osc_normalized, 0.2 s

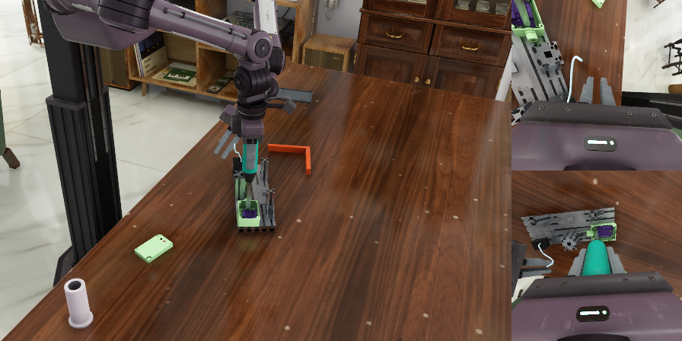R 520 -181 185, 1 -1 -100, 43 -90 1, 36. L 397 -73 114, -35 -57 -74, -90 0 43, 12. Base. Camera 899 -1228 873, -28 79 -54, 93 35 4

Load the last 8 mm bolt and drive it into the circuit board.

[0.000, 0.000, 0.000, 0.000, 0.000, 0.000, 0.52, 0.000, 0.000, 0.000, 0.000, 0.000, 0.000, 0.78, 0.000, 0.000, 0.000]
